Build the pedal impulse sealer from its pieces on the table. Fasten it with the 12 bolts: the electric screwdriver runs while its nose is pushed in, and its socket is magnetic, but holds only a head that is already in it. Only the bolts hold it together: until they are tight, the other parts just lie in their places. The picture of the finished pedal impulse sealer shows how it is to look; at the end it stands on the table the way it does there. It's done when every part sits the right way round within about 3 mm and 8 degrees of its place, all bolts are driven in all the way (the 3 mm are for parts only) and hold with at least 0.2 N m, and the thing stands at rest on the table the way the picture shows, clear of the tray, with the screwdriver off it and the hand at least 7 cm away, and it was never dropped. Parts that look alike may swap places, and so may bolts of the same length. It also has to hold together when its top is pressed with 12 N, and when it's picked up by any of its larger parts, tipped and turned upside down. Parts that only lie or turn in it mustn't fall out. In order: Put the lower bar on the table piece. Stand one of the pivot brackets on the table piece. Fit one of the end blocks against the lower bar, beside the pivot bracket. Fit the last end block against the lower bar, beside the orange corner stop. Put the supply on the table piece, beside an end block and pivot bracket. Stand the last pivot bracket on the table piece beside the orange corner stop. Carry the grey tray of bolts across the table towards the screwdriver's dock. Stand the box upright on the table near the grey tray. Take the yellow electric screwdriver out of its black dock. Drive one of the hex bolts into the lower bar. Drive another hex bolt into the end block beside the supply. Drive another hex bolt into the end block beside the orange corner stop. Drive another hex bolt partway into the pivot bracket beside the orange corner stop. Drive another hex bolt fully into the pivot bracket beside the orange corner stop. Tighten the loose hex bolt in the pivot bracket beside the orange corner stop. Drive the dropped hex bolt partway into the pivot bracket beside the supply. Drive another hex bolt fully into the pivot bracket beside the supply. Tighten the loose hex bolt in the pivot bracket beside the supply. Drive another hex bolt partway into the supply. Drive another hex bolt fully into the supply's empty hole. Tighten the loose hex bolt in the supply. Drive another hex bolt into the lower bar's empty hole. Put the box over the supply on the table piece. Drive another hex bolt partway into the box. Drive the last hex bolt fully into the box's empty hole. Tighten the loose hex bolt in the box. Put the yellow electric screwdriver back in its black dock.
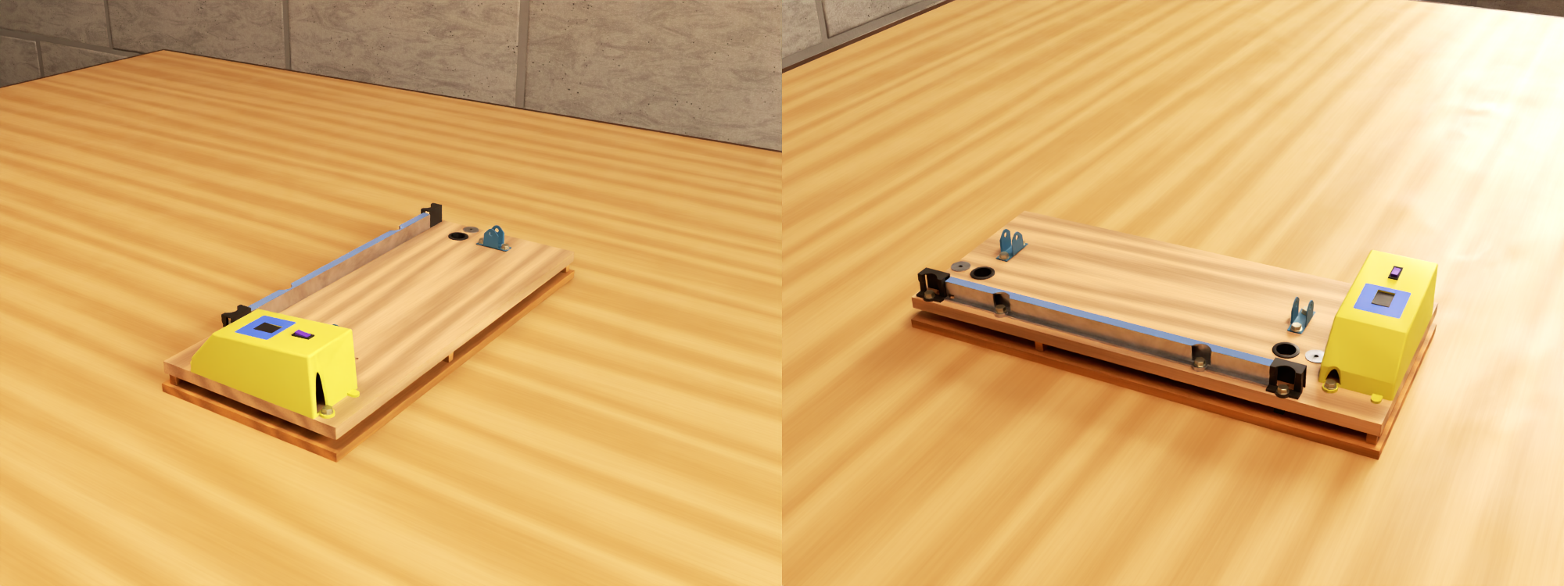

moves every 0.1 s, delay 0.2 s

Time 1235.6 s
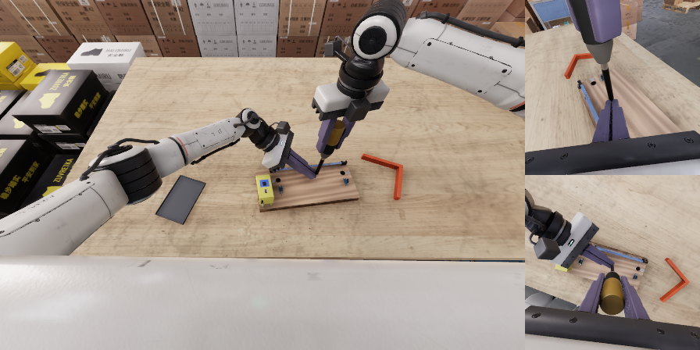C559 R543602332500600500598500521034e605543290 L541639333575561475469499405002e445573294

R500499500500516500500 L500500500500500500490
hold
hold
R500499499500500500500 L500500499500500500504
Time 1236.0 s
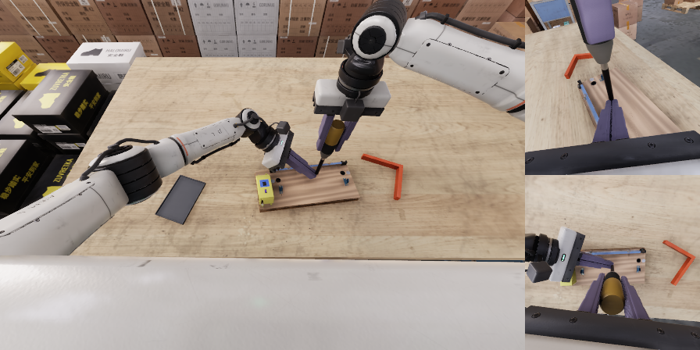C559 R543602332500600500600500493034e605543290 L541639334575561475469499405001e445573294

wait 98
L500500500500500500515
L500500500500500500508
hold
hold
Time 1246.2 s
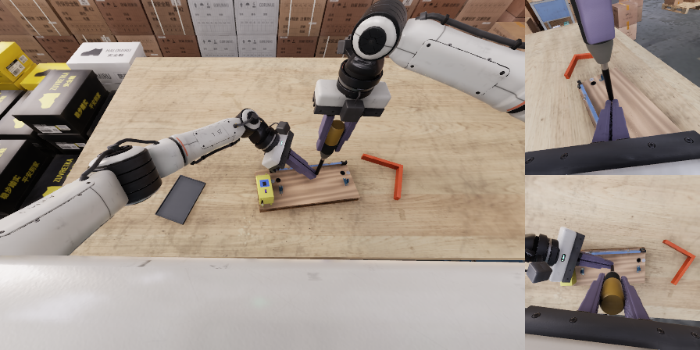C559 R543602332500600500600500493034e605544289 L541639333575561475469499405002e445573294

hold
hold
hold
hold
L500500500
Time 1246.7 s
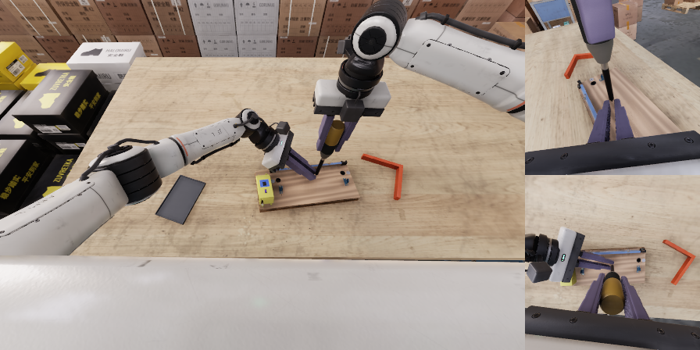C559 R543602332500600500600500493034e605543289 L541639333575561475469499405010e445573294

hold
L499499500
L497498501
L494496502500499501500
L491493502500497501500
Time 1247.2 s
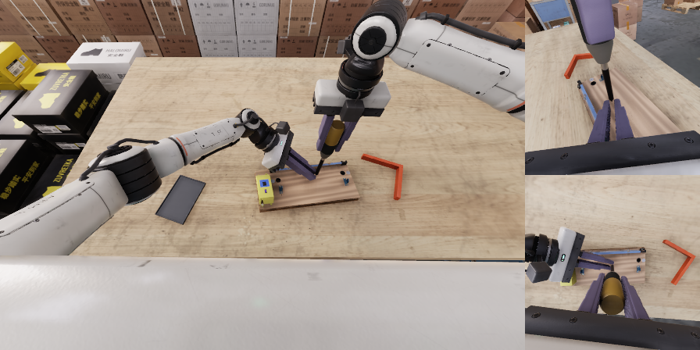C559 R543602332500600500600500493034e605543289 L541639333575561475469499405010e445573294

L491492499501493500500
R500498500 L493495494502486500500
Re500496500 L495497490502481500500
R500497500 L498497489501483498500
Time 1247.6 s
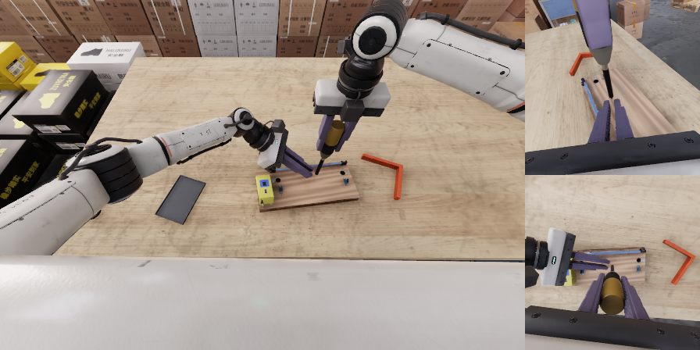C559 R543602332500600500600500493034e605543289 L537636334576562482477500403010e437573294

R500496500 L500497490501486497500
R500497500 L500500490500488498500e482498498
R500496500 L500499490500488498500e486501497
R500495500 L500499489501488497500
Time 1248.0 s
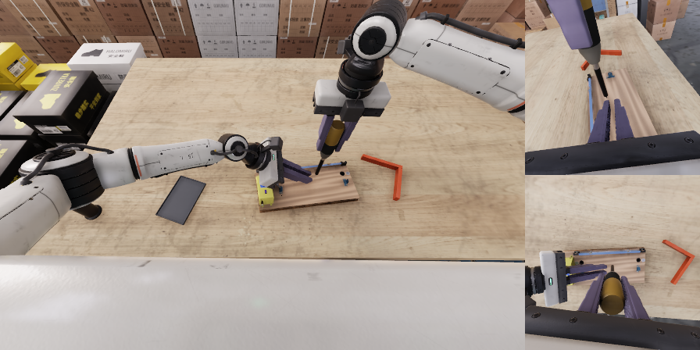C559 R543602332500600500600500493034e605543289 L536636329580561504502503400010e421573292

R500494500 L502499488501488495500e489523479
R499495500 L502500487500487494500
R499495500 L500501489501485494500
R499494500500499500500 L499501490502484493500
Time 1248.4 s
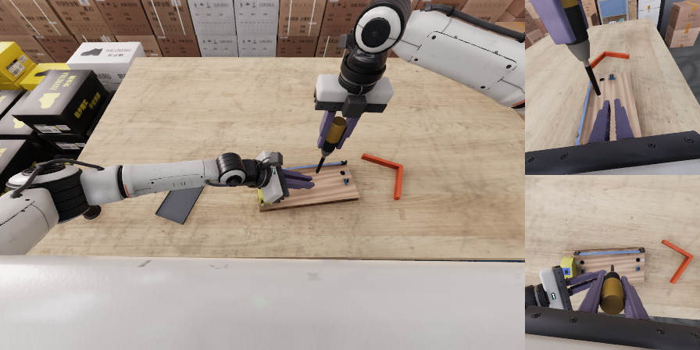C559 R543599332500600500600500493034e605542290 L537635323581556519521503402010e415576287

R493493500500496500500 L499503491502484493500e509545437
R483492502500492500500 L499504492502485492500e516540433
R471493504500487500500 L498505495502489494500e515527448
R461494505500484500500 L498504498e510513472
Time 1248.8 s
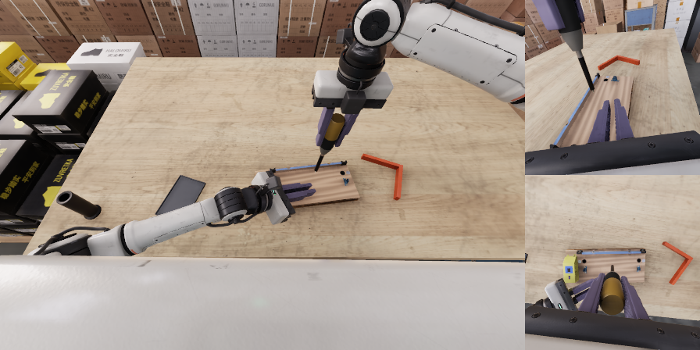C559 R541597333500600500600500497034e604541291 L537636319580547538543501410010e416597264

R455496506501483500500 L500501500500499499500
R453498506501482500500
R454500506500482500500e460496514
R457503505500483500500 Le501501498
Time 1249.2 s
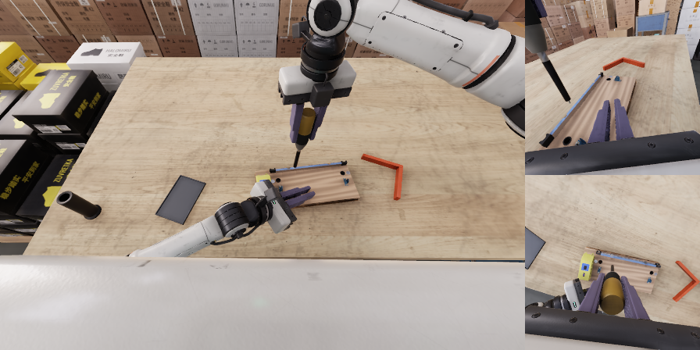C559 R523595335500600499598500522034e591540298 L536637317579543544549500413010e420604249

R466506504501486501500
R477510502501489501500
R489516501500494501500
R497517501500498500500
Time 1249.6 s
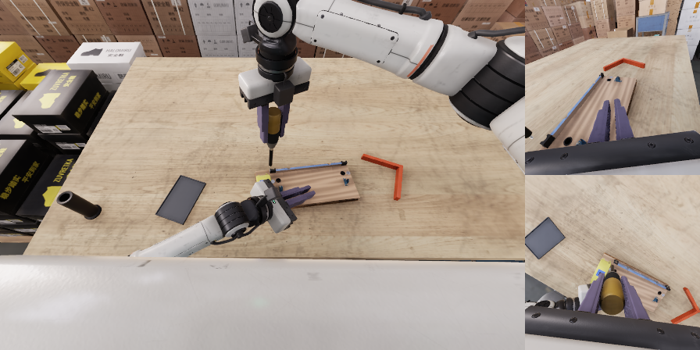C559 R506598337500600499590500545034e574538303 L536637318579543544549500413010e420604249

R500514500
R500509500
R500504500
hold
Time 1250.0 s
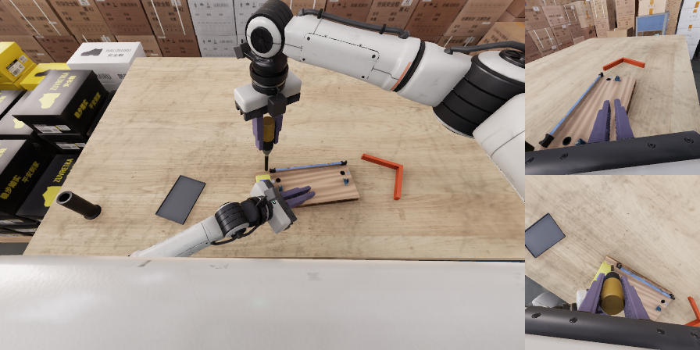C559 R505604337500600499588500548034e571542303 L536637317579543544549500413010e420604249

hold
hold
R500499500
hold
hold
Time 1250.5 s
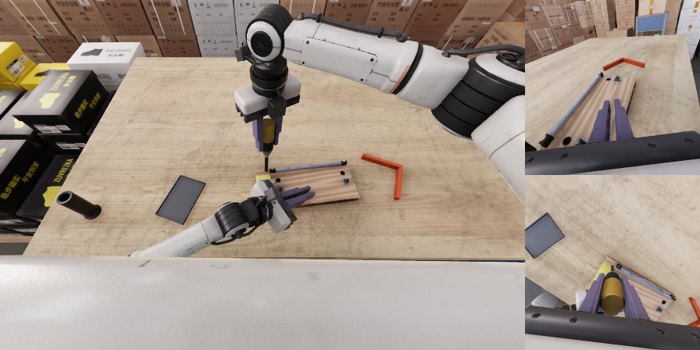C559 R505605337500600499588500548034e571543303 L536637317579543544549500413010e420604249

hold
hold
hold
hold
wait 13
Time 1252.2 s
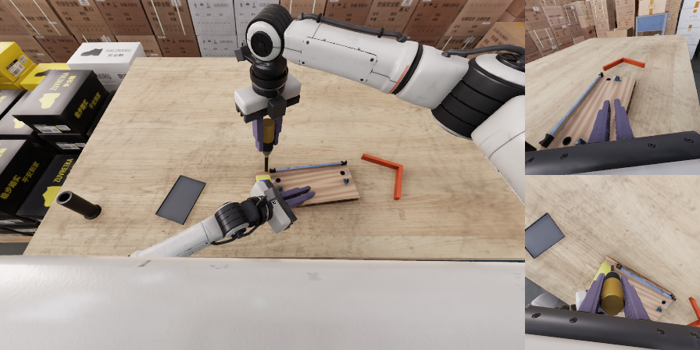C559 R505605337500600499588500548034e571543303 L536637317579543544549500413010e420604249

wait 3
R500501499
R500503498
R500504498
R500504498
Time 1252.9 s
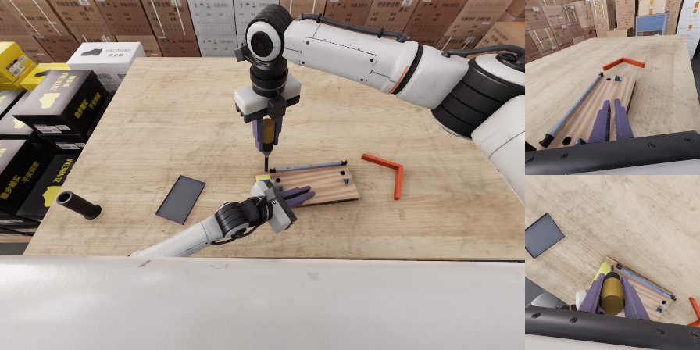C559 R504606337500600499588500548034e571543302 L536637317579543544549500413010e420604249

R500504499
R500503500
R500502500
hold
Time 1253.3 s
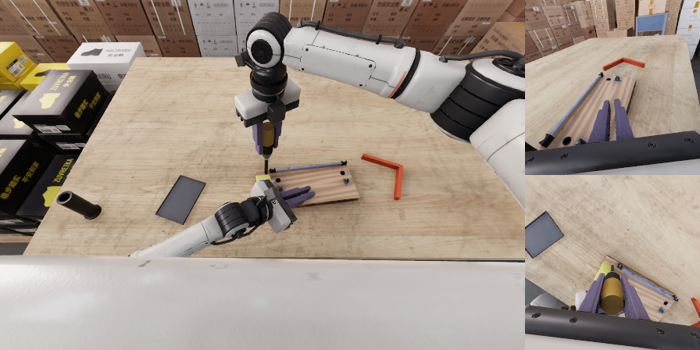C559 R504608337500600499588500548034e571544302 L536637317579543544549500413010e420604249

hold
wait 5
R501500500
R501499500
hold
